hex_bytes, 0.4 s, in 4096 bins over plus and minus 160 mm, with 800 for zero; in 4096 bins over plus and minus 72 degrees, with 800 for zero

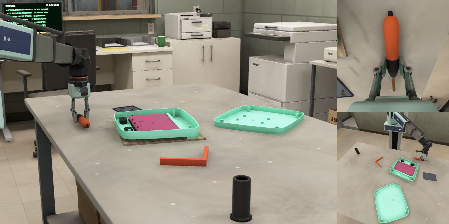R -334 447 1777, -1 100 1, -92 -1 -40, 30. Base. Camera 473, 0 23 97, 100 1 0

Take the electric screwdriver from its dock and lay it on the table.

7FC7FD835800800800FF9800800800
